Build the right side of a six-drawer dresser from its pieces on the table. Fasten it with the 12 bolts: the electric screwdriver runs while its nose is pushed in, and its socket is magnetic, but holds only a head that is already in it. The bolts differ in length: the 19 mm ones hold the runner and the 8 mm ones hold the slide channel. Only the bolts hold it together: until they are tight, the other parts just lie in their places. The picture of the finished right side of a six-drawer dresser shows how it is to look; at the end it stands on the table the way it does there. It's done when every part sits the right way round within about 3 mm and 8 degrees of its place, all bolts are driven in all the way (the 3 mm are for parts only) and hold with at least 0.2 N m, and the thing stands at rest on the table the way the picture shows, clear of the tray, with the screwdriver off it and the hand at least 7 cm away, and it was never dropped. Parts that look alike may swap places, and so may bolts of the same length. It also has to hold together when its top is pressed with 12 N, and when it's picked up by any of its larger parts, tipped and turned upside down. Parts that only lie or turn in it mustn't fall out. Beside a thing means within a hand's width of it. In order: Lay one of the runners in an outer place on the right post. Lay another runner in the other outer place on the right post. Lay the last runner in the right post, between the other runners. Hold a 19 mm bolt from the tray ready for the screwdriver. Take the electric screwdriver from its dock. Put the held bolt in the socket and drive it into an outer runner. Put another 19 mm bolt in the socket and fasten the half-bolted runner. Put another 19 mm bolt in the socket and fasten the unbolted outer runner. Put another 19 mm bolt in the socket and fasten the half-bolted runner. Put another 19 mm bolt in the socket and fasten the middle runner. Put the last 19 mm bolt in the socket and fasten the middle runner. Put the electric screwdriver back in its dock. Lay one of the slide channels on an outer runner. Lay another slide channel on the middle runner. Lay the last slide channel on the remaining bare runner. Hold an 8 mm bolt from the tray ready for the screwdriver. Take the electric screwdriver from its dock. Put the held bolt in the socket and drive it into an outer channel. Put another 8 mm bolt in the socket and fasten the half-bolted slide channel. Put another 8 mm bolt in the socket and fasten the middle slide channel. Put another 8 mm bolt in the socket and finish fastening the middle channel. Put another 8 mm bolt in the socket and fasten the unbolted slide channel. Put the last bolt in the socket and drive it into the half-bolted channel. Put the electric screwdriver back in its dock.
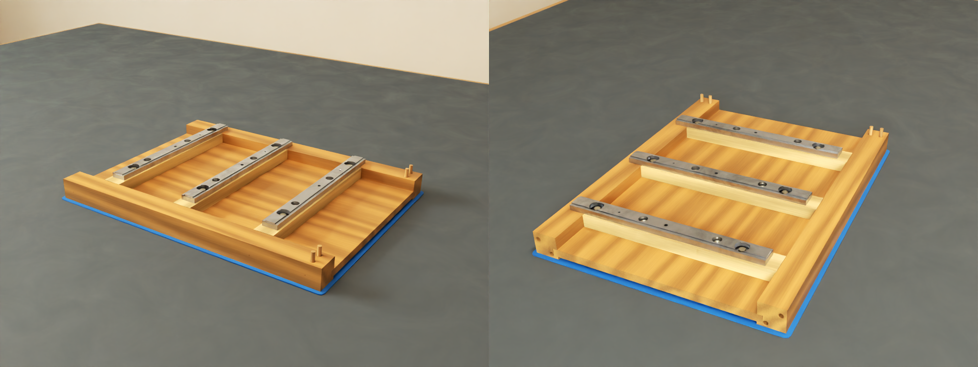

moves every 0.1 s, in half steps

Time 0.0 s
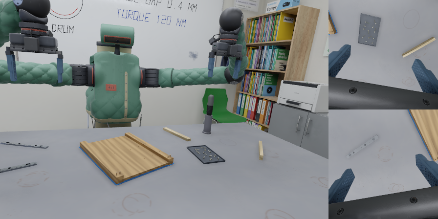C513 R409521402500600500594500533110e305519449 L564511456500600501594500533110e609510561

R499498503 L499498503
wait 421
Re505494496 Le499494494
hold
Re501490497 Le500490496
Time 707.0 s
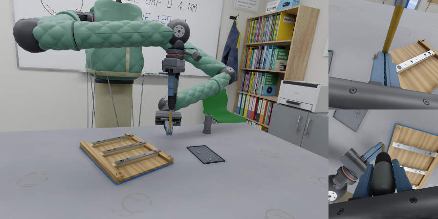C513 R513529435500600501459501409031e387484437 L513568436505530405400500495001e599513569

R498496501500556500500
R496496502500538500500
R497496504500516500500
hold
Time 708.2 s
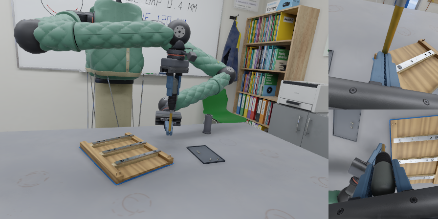C513 R513530435500600501435500424031e387485437 L513568436505530405400500495001e599513569

hold
hold
hold
hold
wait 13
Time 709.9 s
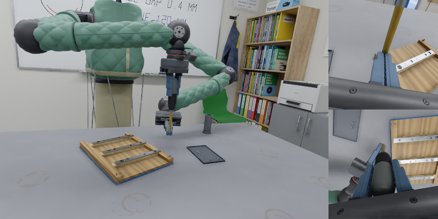C513 R513530435500600501435500424031e387485437 L513568436505530405400500495001e599513569

hold
hold
hold
hold
hold
hold
hold
hold
R496496502
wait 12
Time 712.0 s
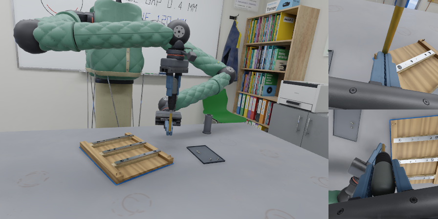C513 R513530435500600501435501424031e387485437 L513568436505530405400500495001e599513569

hold
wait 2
Le500492482
Le503476470
Le503464465
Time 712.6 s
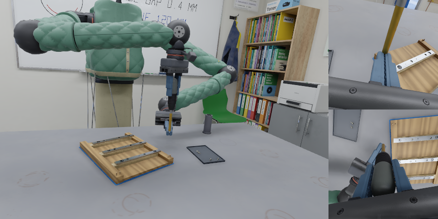C513 R513530435500600501435500424031e387485437 L513568436505530405400500494001e600510567

Le503462463
Le502462462
Le500462462
Le499460461
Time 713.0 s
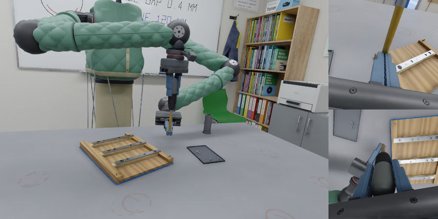C513 R513530435500600501435501424031e387485437 L513568436505530405400500494001e601501560

Le496462460
Le496462460
Le496466464
hold
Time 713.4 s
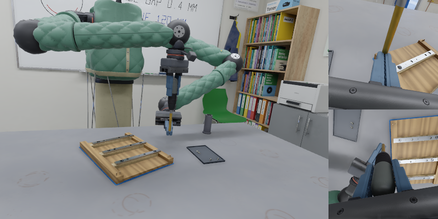C513 R513530435500600501435501424031e387485437 L513568436505530405400500494001e601493553

hold
hold
R497498504
hold
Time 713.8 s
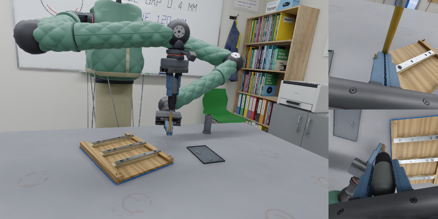C513 R513530435500600500435500424031e387485437 L513568436505530405400500494001e601492553

hold
hold
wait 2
L498496501500498500514
L498496501500498500508
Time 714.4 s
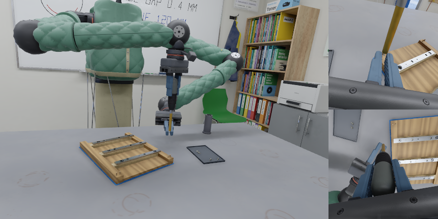C513 R513530435500600500435500424031e387485437 L513568436506531405400500494015e601493553

L496494502
R498494501 L497492517499500503500
L501486539500498504497
R488496493 L507488543506490526500e514498533
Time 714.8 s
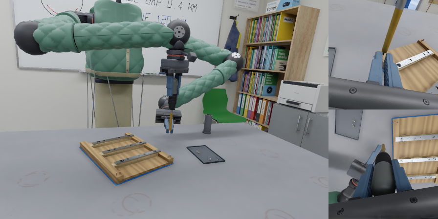C513 R513530436500600503435503424031e387486437 L513567440506532405400496492002e602492555

R467502478 L512494530512478558500
R441504484 L516500510517468578507
R412510497 L521506501520462584500e507518528
R397510507 L521504497518458584500
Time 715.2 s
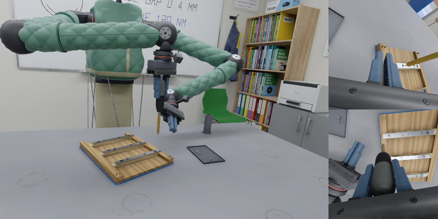C513 R499532433500600500435500424031e375486437 L517567442507547412423447466007e605494563

R395510512 L521504497519454582500
R398508513 L523504498519452577500e499512516
R394510515 L524506500518448576500
R394510515 L524506500519444573500
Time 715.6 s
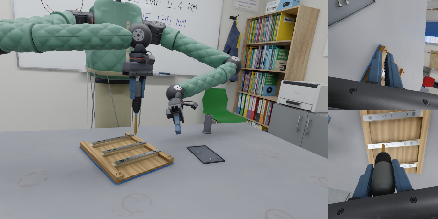C513 R477535436500600500435500424031e354488438 L523569442507562422481424438007e605498569

R395512512 L521506499518442571500
R397512511 L521504499518440567500e494520501
R395512512 L523506498518434567500
R400508512498500501500 L521504499518434560500
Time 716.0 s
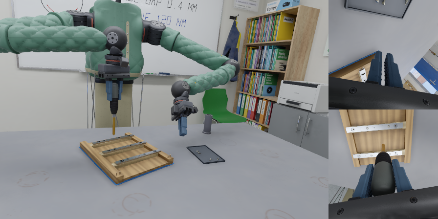C513 R455539438500600500435500424031e332489442 L528570441506575434547440436007e605502572

R401506511 L522506500519430559500e488524493
R421514511 L522504500520426557500
R452526507 L522502500519424553500
R480524505 L522504500519424549500
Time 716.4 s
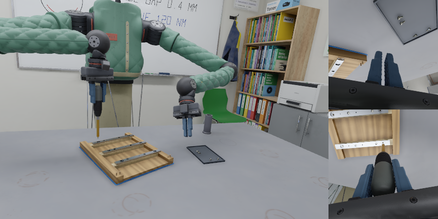C513 R441543440500600500435500424031e316489448 L533571441505586449592476470007e603507572

R495510503 L524506500520420546500e482528480
L524504500520418542500
L523504502520418537500
L521502503518416533500
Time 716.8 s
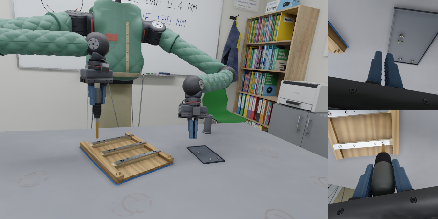C513 R441544440500600500435500424031e315490449 L538573441504594465596506528007e599513570

L523500502519414531500e475528474
R499496503 L522502500519412526500
L524502500519410522500
L523504502520408519500e470530465
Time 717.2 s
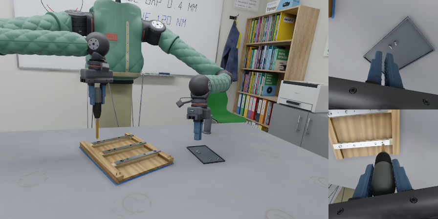C513 R441544440500600500435500424031e315490449 L543574441504598482556513582007e595519567

L521500503520410515500
L519500502520412510500
L514504502520414506500
L512516501514436502500e472522469
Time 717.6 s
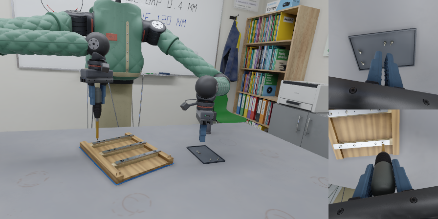C513 R441544440500600500435500424031e316490449 L547576441503600499495501600007e589524561

L509530500506470499500
L507528501
hold
hold
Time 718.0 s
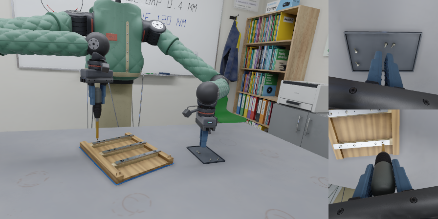C513 R441544440500600500435500424031e316490449 L549580441503600501488499599007e588526561

L500496500
hold
hold
hold
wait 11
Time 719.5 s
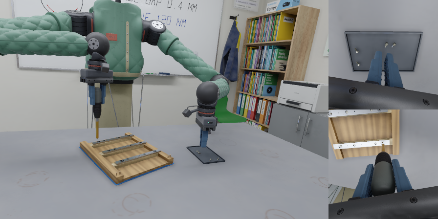C513 R441544440500600500435500424031e316490449 L549580441503600501488499599007e588526560

hold
hold
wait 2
R504498500
R506502499
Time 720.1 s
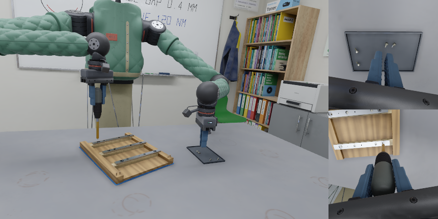C513 R442544439500600500435500424031e316490448 L549580441503600501488499599007e588526560

R505508502
R501510502
R498502501
hold
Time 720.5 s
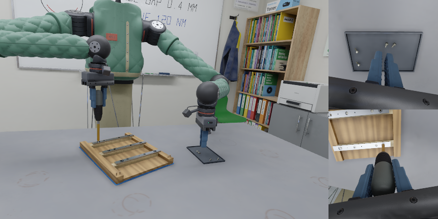C513 R442546439500600500435500424031e317491449 L549580441503600501488499599007e588526560

R499496503
R499500503
R499502503
R499500503
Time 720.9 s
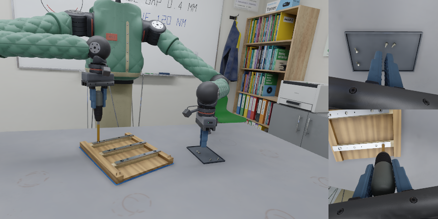C513 R442547440500600500435500424031e317491449 L549580441503600501488499599007e588526560

R499498503
R498498501
R498500501
hold
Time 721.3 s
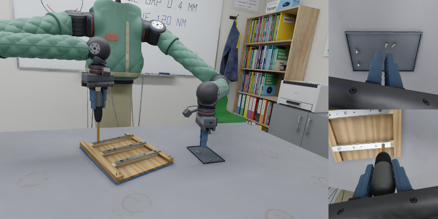C513 R442548439500600500435500424031e317492449 L549580441503600501488499599007e588526560

R498498501
R499498503
R499498503
hold
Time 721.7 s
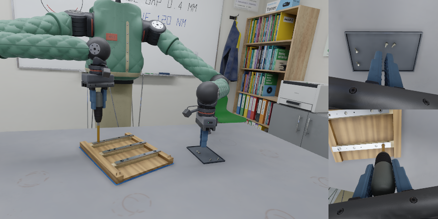C513 R442548439500600500435500424031e317492449 L549580441503600501488499599007e588526560

hold
hold
Re509552514
R499498503
hold
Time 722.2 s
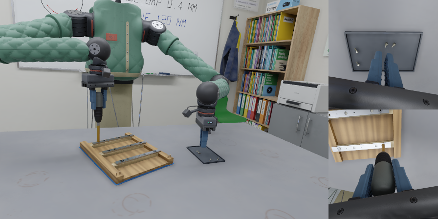C513 R442548439500600499435499424031e317498451 L549580441503600501488499599007e588526560

hold
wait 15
R498500501
R498502501
R498504501
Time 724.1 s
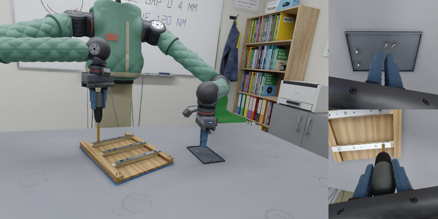C513 R442548439500600500435500424031e317498451 L549580441503600501488499599007e588526560

R499506503
hold
hold
hold
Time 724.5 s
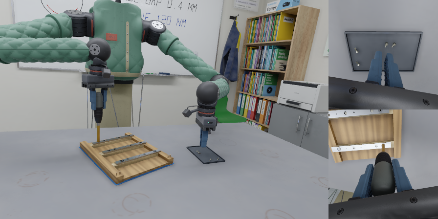C513 R442549439500600499435499424031e317498451 L549580441503600501488499599007e588526560

hold
hold
R498504501e506516504
hold
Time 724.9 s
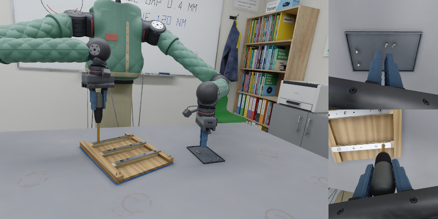C513 R442549439500600500435500424031e317499451 L549580441503600501488499599007e588526560

R499506503
hold
hold
R498504501
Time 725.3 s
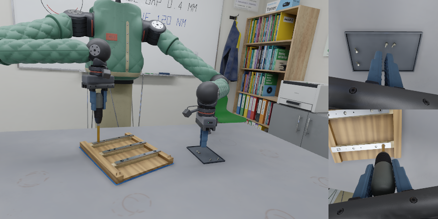C513 R442549439500600499435499424031e317500451 L549580441503600501488499599007e588526560

R498506501
hold
hold
hold
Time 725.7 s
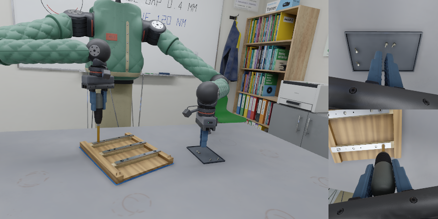C513 R442550439500600500435500424031e317500451 L549580441503600501488499599007e588526560

R499506503
hold
hold
hold
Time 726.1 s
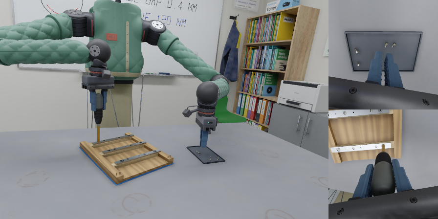C513 R442550439500600499435499424031e317500451 L549580441503600501488499599007e588526560

hold
R498506501
hold
hold
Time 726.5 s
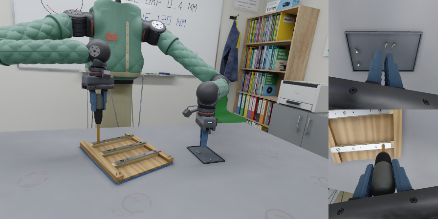C513 R442550439500600500435500424031e317500451 L549580441503600501488499599007e588526560

hold
hold
hold
hold
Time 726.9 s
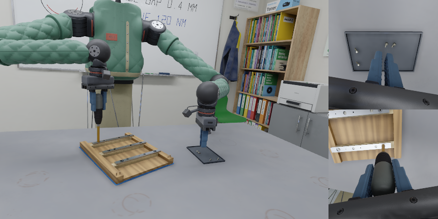C513 R442550439500600500435500424031e317500451 L549580441503600501488499599007e588526560

hold
hold
hold
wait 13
L498498501500502500503
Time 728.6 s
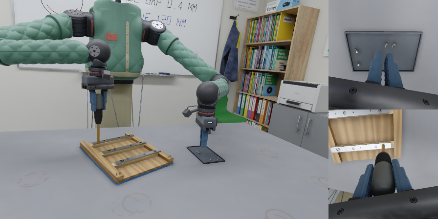C513 R442550439500600500435500424031e317500451 L549580441503600501488499599007e588526560

L494504501501522502500
L491514500500544504505
L492522502501550506500
L492526502500544504500
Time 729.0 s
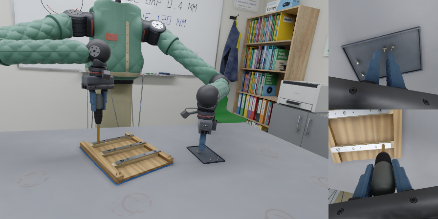C513 R442550439500600500435500424031e317500451 L547584441500600501517499599012e588526560

L494524501499526503500
L496520502
L498512501500502500500
hold
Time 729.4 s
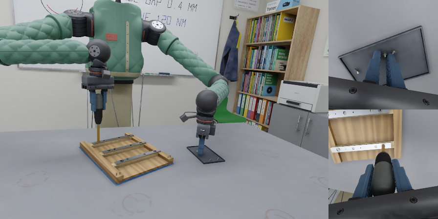C513 R442550439500600500435500424031e317500451 L547588441499600501525499597012e587527560

hold
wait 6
L499498503500500500497
L500496504
L500496504500500500490
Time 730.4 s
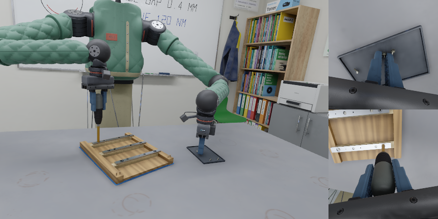C513 R442550439500600500435500424031e317500451 L547588441499600501525499597006e587527561

hold
R499506503 L499504503500500500506
hold
L498498501
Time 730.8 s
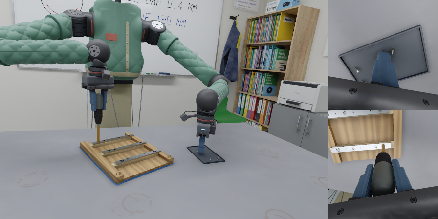C513 R442550439500600500435499424031e317500452 L547588441499600500525500597000e588526561

L499498503
hold
hold
hold
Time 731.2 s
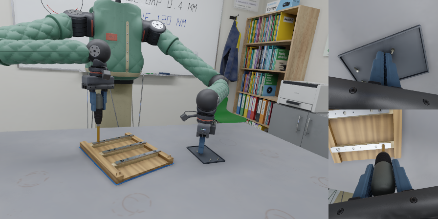C513 R442550439500600500435499424031e317500451 L547588441499600500525500597002e588526561

hold
hold
hold
L498498501500500500508
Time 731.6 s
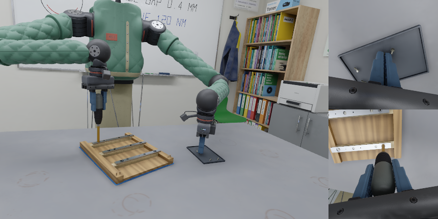C513 R442550439500600500435499424031e317500451 L547588441499600500525500597002e588526561

hold
hold
hold
L501492502500496500500
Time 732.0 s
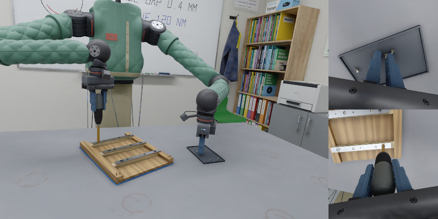C513 R442550439500600500435499424031e317500451 L547588441499600501524500597010e588526561

L501480502499490498500
L504470503501478497500
L504470503500464496500
L504474505500458496503
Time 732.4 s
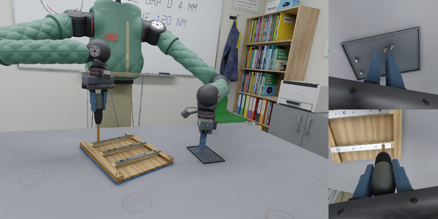C513 R442550439500600500435499424031e317500451 L548583441501600501505499600010e588526561

L503480505500464496503
L502486504501476497503
L499494503499488498497
hold
